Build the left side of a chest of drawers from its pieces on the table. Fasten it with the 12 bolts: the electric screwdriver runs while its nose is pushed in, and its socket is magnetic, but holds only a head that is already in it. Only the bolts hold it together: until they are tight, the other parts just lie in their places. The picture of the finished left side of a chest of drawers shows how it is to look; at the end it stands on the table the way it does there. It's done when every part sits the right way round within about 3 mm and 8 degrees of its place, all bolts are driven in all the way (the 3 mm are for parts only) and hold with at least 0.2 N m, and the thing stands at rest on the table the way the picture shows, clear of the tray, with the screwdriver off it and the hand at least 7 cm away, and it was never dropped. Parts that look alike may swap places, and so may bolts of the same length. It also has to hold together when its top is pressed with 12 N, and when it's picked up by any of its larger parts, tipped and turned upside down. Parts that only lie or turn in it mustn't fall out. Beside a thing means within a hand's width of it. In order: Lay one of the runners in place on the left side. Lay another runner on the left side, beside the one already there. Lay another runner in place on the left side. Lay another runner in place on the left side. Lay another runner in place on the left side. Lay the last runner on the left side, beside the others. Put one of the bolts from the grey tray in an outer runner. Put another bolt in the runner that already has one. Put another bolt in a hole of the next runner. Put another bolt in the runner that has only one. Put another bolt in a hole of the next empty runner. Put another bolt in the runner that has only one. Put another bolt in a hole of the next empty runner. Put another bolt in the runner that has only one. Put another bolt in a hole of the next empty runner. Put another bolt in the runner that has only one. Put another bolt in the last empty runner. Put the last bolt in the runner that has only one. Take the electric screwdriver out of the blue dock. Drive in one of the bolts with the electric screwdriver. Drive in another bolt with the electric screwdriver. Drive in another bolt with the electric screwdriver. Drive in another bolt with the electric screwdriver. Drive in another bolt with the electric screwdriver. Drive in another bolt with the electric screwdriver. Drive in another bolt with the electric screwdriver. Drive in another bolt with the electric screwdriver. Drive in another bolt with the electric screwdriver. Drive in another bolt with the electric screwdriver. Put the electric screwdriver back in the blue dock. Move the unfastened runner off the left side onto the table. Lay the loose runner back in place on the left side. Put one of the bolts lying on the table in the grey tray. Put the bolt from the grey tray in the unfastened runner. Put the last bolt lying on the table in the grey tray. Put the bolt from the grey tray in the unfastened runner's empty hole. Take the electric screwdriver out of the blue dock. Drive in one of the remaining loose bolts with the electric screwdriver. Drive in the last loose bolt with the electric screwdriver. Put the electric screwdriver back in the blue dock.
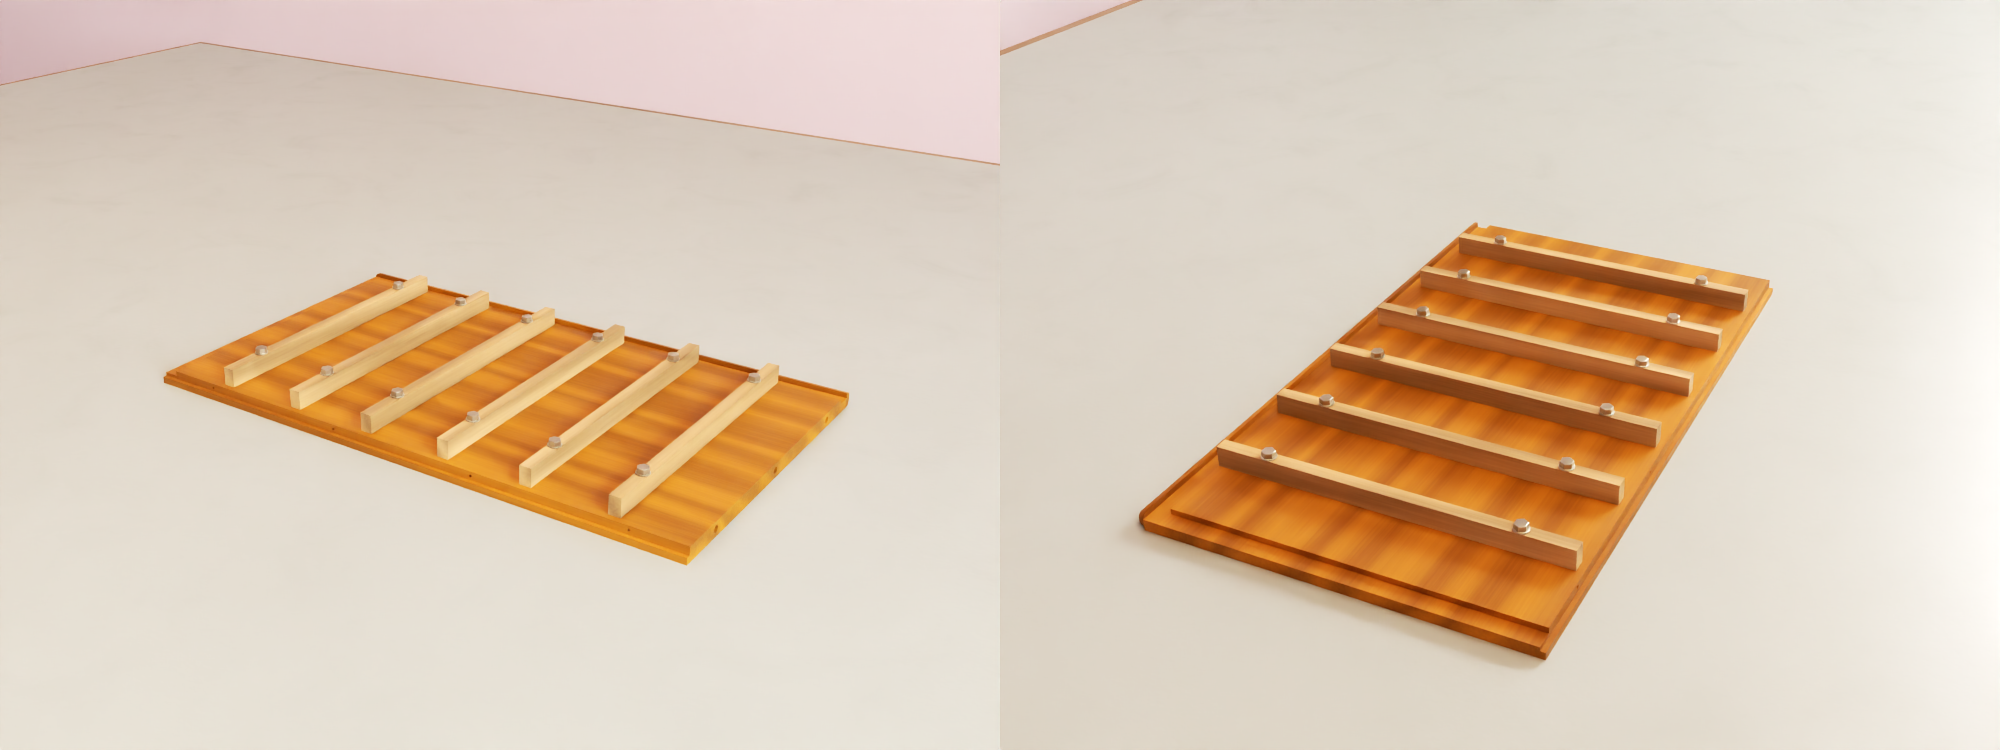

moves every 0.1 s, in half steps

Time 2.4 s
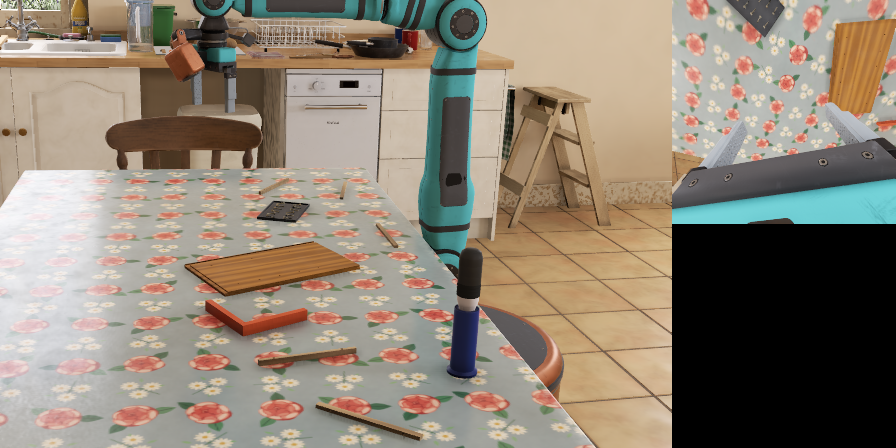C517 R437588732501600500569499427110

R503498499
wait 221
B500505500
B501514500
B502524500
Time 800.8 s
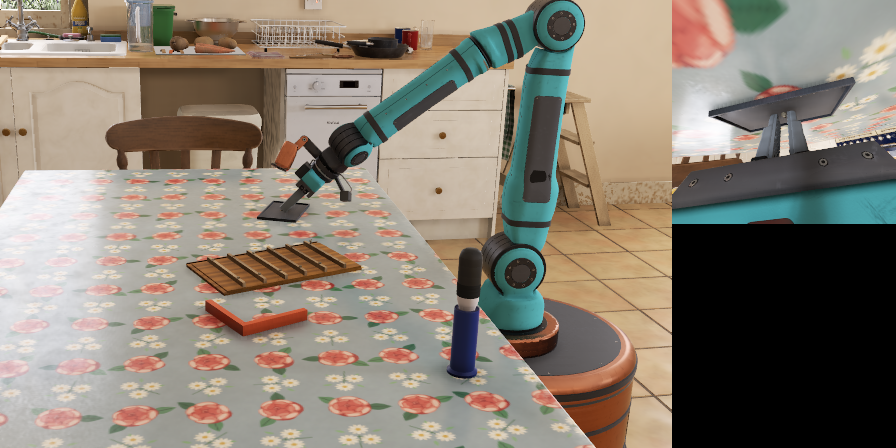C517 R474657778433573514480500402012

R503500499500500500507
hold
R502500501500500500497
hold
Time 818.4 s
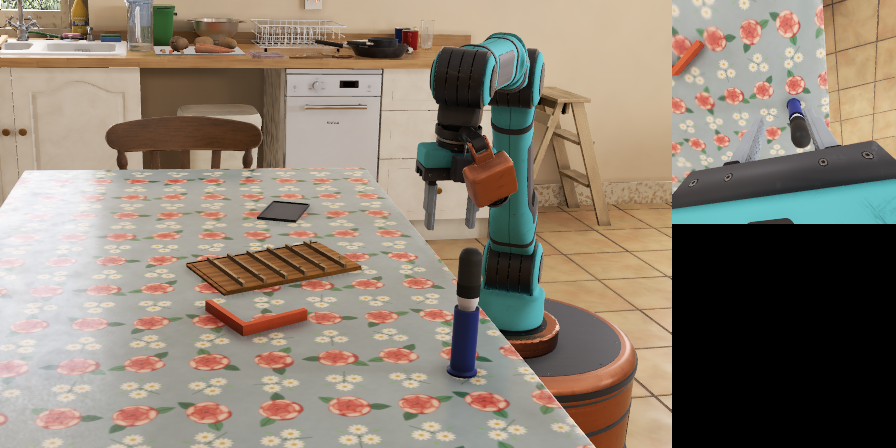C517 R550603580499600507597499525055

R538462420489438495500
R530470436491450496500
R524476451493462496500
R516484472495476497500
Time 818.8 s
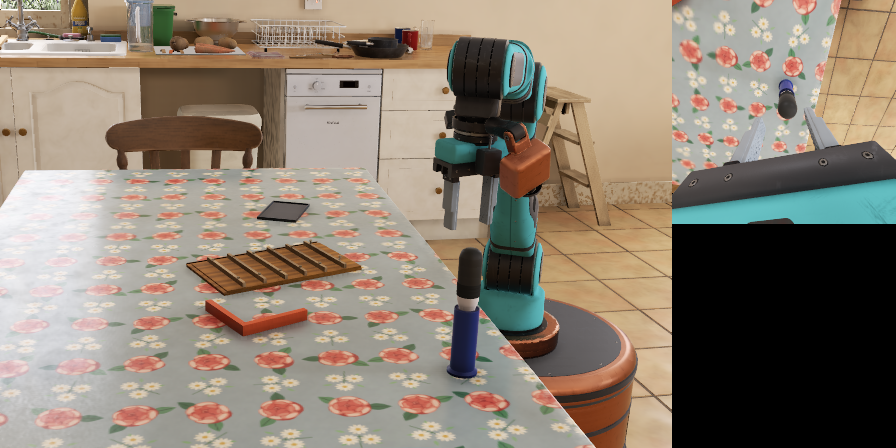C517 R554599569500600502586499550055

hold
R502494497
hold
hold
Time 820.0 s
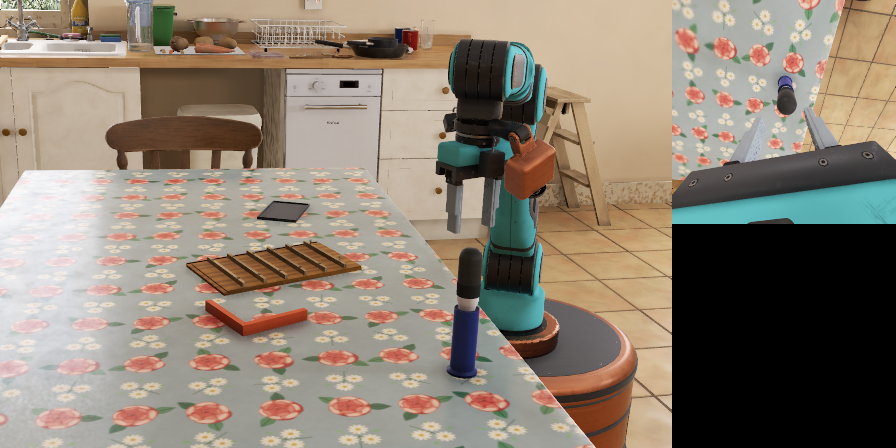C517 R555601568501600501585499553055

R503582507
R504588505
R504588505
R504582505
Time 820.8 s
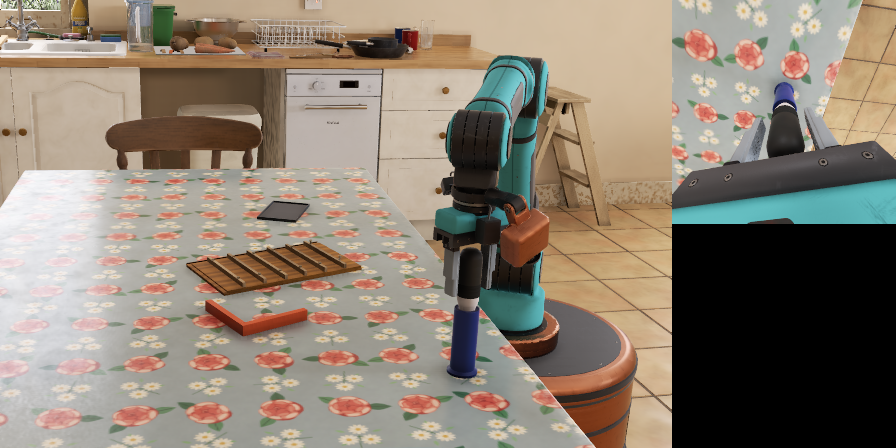C517 R555626569501600501585499553055

R501510503
hold
hold
R499498502500500500460
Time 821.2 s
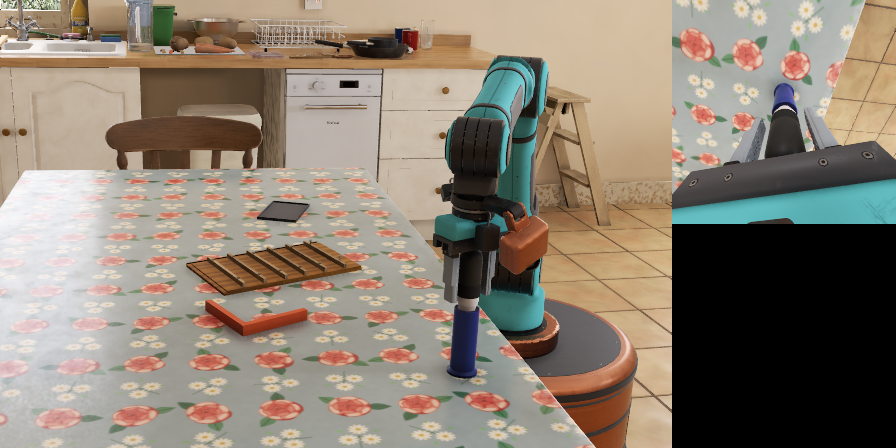C517 R555628569501600501585499553055

R501496503500500500460
R501496503500500500460
R499498502499500502490
R499496502499500502490
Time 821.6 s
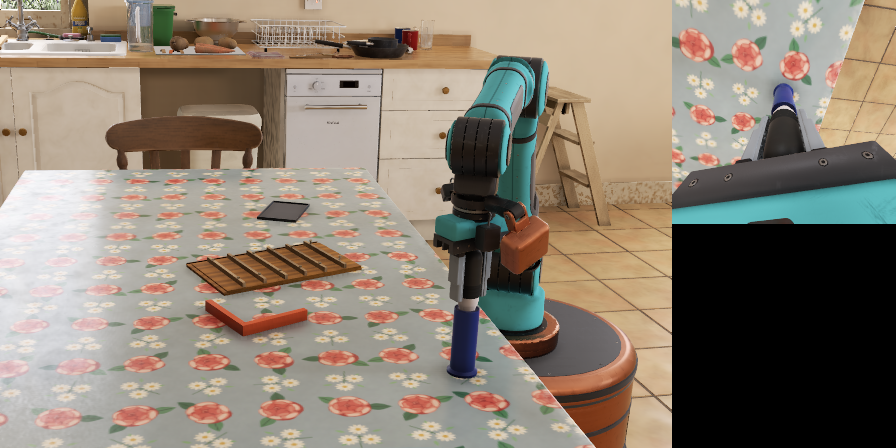C517 R556628569501600501585499553036

R499496502499500502490
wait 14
R499480502
R499458502
R502426501
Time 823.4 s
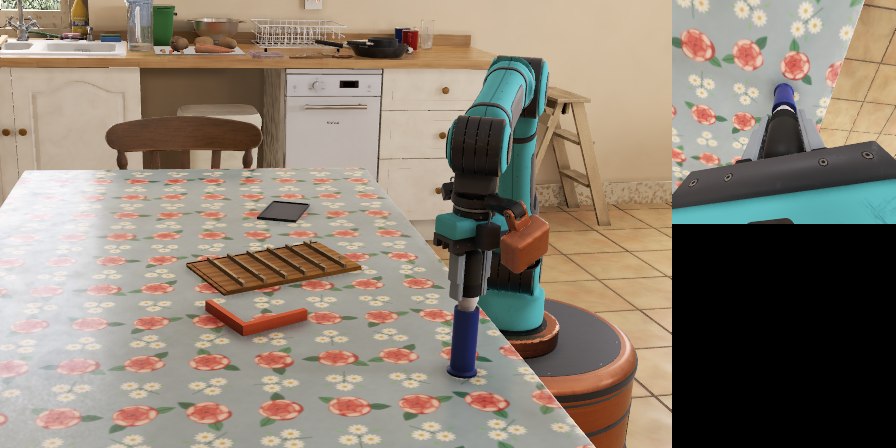C517 R555626569500600501585499553036

R503396502
R503378502
R500370504
R496372509
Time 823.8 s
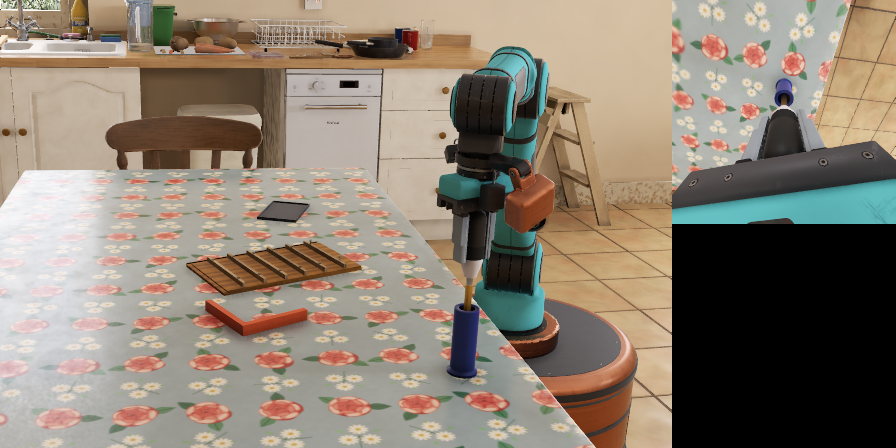C517 R556612569500600500585500553036

R493378519
R480408546
R464442579
R451478609
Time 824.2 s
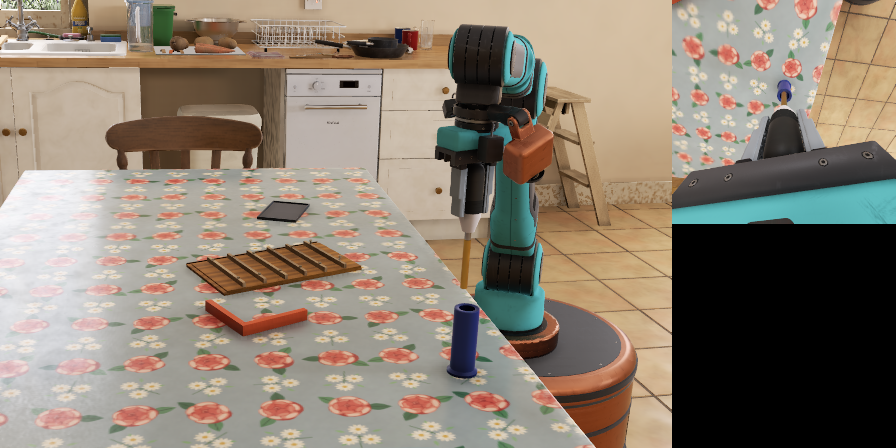C517 R553594574500600501585500553036

R445500626
R444512631
R442516634
R441516636
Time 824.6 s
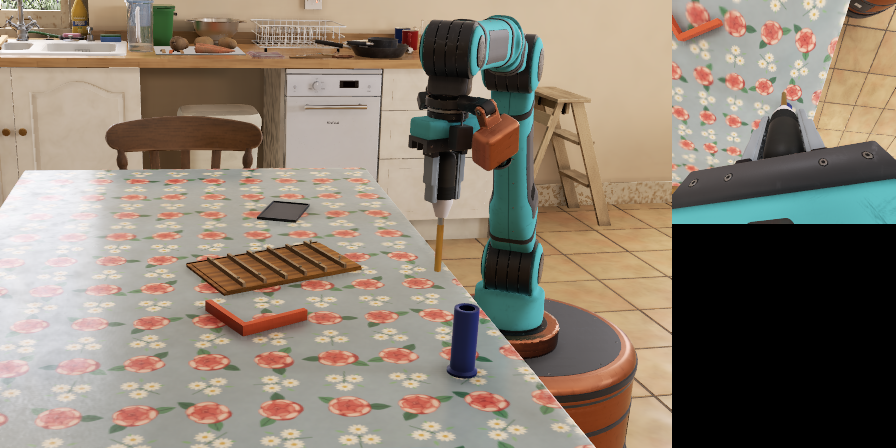C517 R546595591500600500585500553036

R440514637
R437514638500500500500
R438516636
R440516637
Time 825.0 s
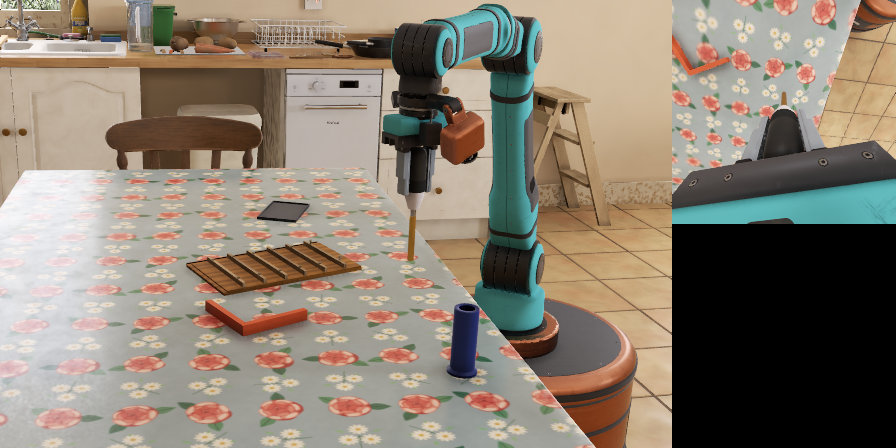C517 R536599615501600500585499553036

R440516637
R443516637
R443516637
R443518637
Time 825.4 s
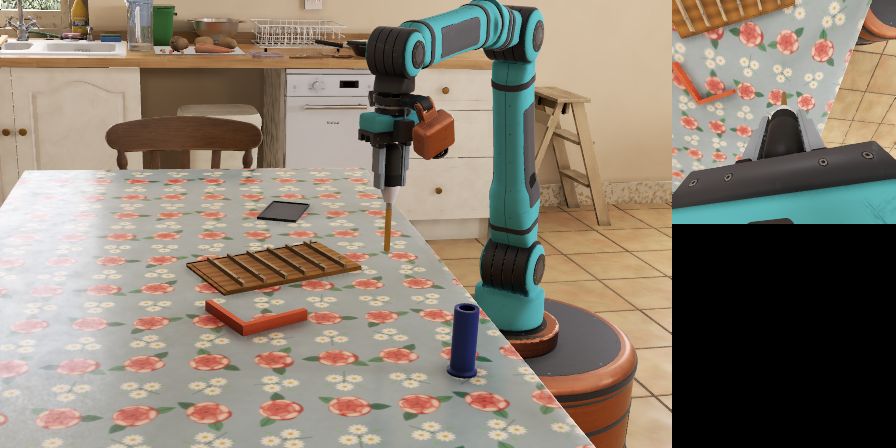C517 R527603636501600500585499553036

R438518636
R438518636
R441518636
R443518632
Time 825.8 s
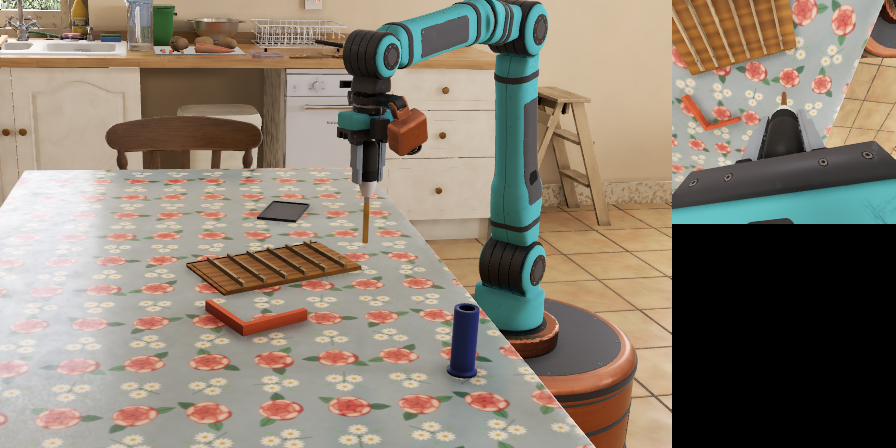C517 R518606657501600500585499553036

R445522629
R452534612
R463548588
R477556554
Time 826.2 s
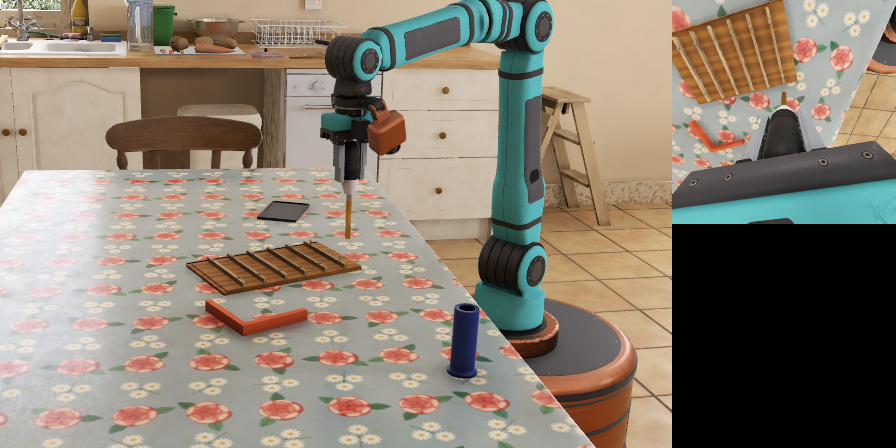C517 R510612676501600499585500553036

R488554526
R496538509
hold
hold
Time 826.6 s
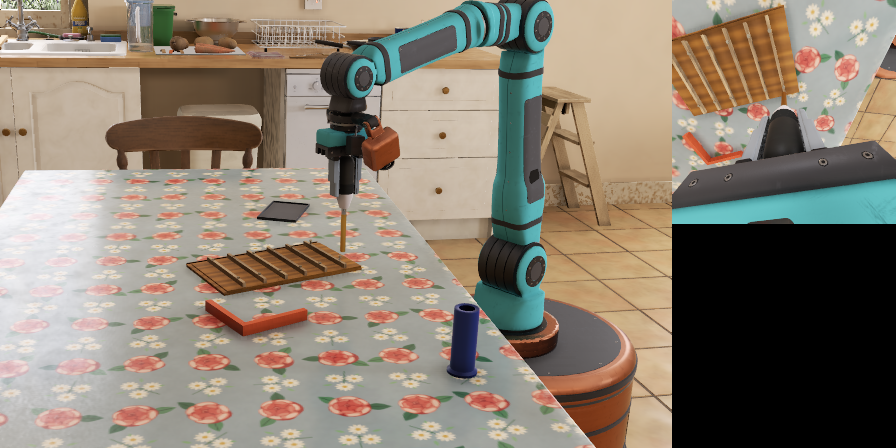C517 R509619679501600500585499553036

hold
R502496501
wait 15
R497496508
R487496525
R472496546
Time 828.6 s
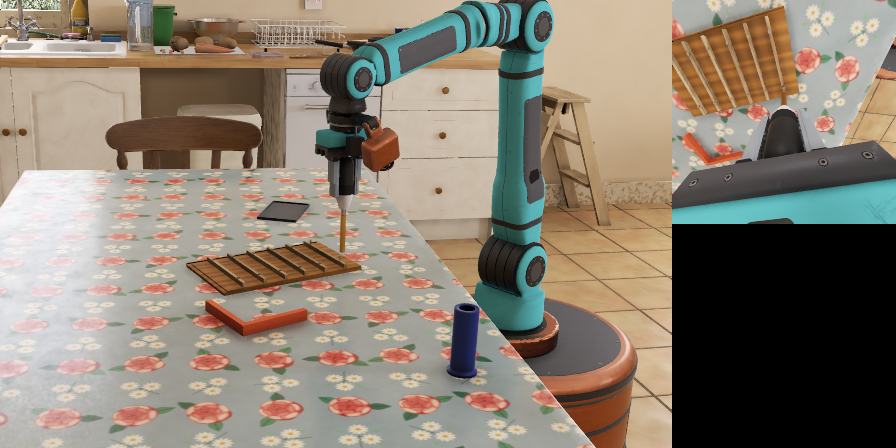C517 R508619680501600500585499553036

R455496573
R444496590
R436496599
R438498596
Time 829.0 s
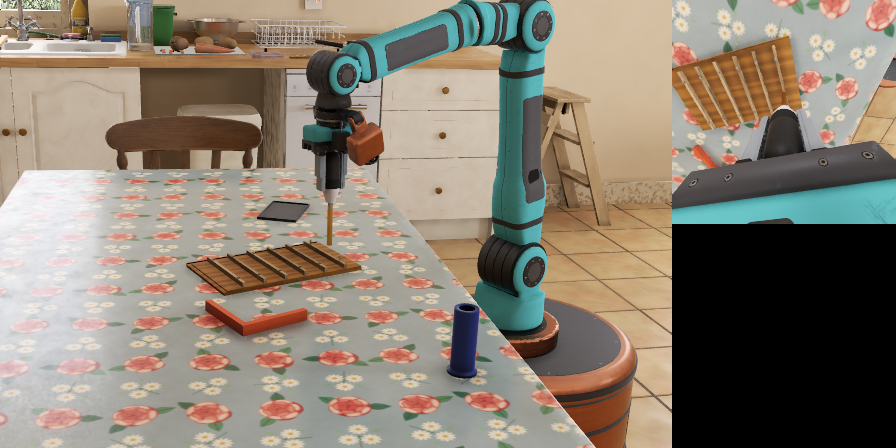C517 R501619692501600499585500553036

R446498580
R461498561
R477496535
hold
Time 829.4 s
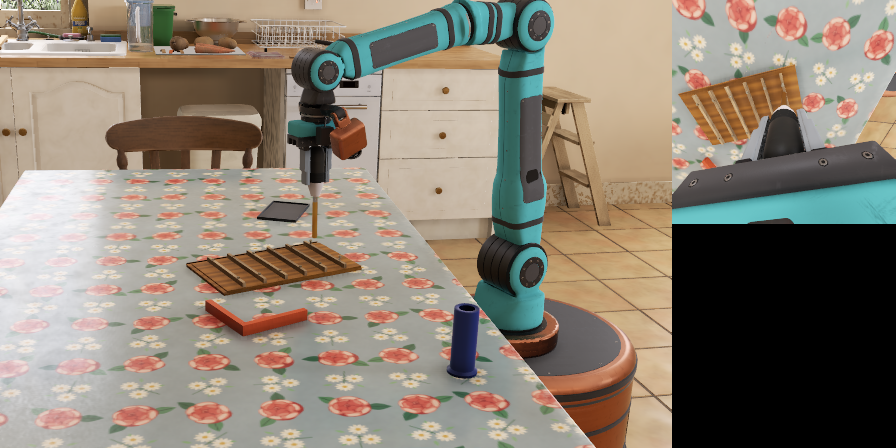C517 R493620703501600500585500553036

hold
hold
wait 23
R500498504
R497500508
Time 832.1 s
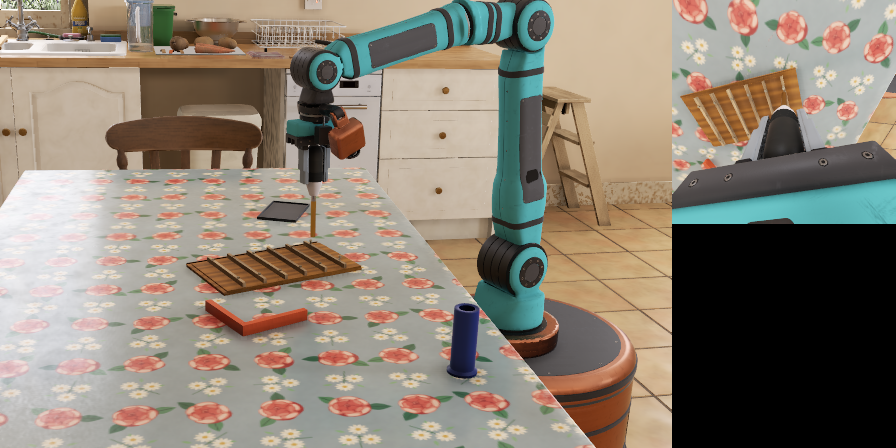C517 R493620704501600500585500553036

R495502511
R495504511
R496504509
R498504506
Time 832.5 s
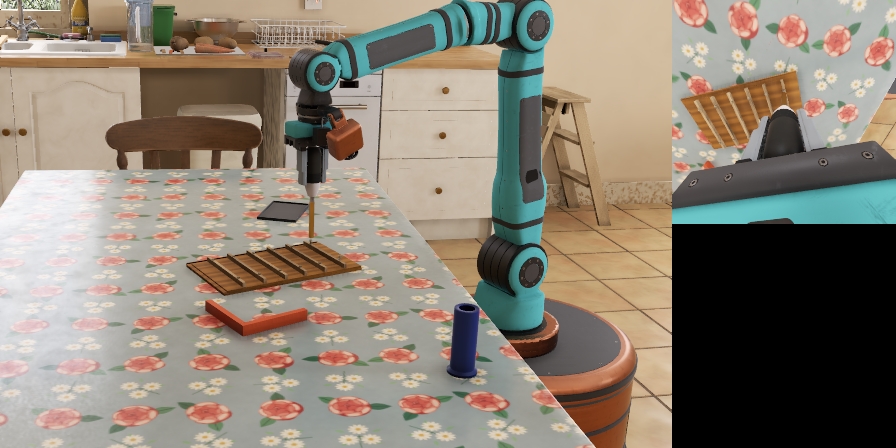C517 R492621706501600500585499553036

hold
hold
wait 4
R502498501
R502506501
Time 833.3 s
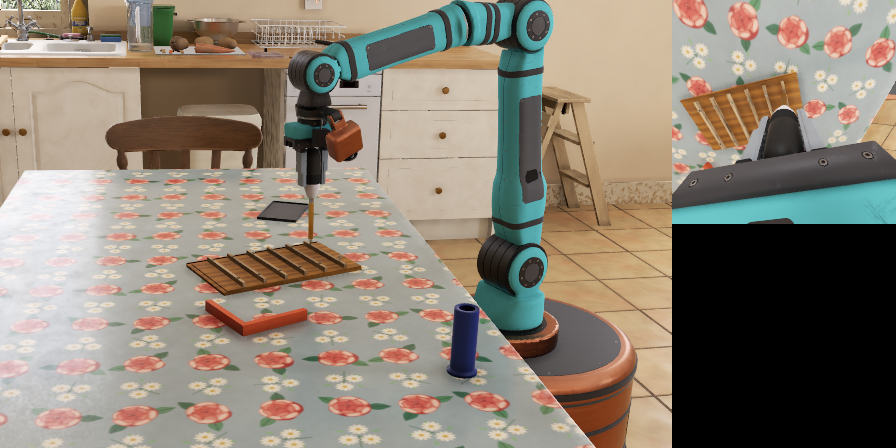C517 R492622706501600500585500553036

R501514503
hold
hold
R501504503
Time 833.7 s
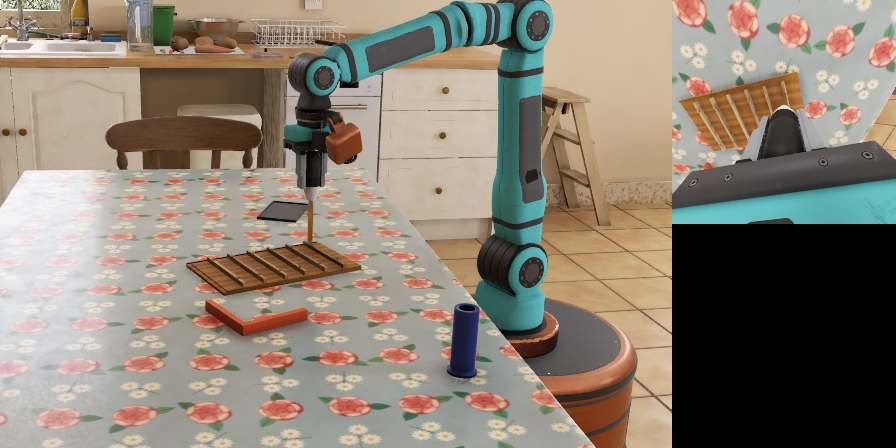C517 R491623706500600499585500553036

hold
hold
hold
R503504502
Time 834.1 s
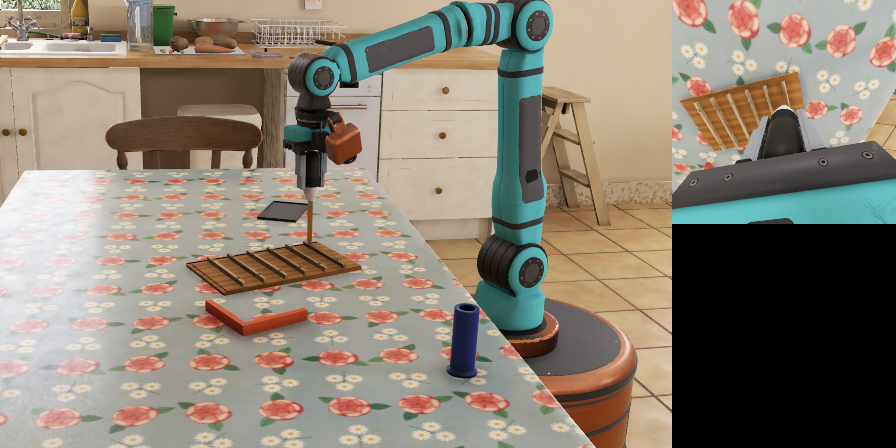C517 R491623706500600499585501553036

hold
R504504505
hold
R504504505
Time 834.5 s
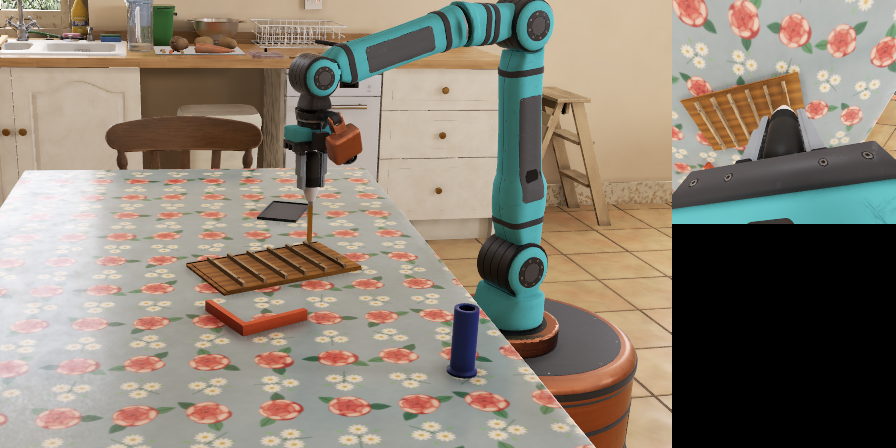C517 R491623706500600498585501553036

R506504506
hold
R503504507
hold
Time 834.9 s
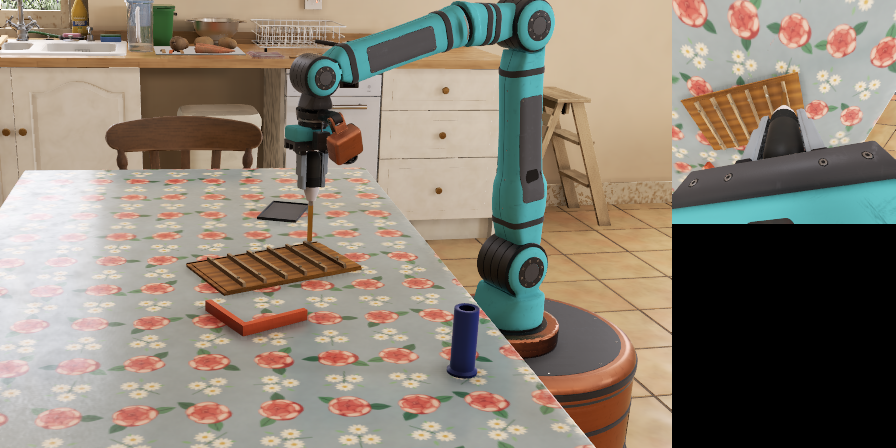C517 R492623706499600498585502553036

hold
hold
hold
hold
